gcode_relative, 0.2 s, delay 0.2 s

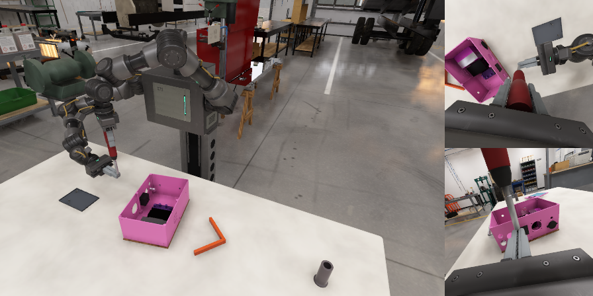R 494 -52 151, 0 99 -16, 100 0 0, 2. L 493 -42 323, 0 0 -100, -50 -87 0, 35. Base. Camera 1080 709 838, -78 -35 -53, -43 90 4

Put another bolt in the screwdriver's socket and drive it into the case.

T1 G91 G1 X0.9 Y2.1 Z0.0 A0.0 B0.0 C0.0 S0.0
T2 G91 G1 X-0.6 Y-0.2 Z0.3 A0.1 B-0.2 C1.9 S22.1
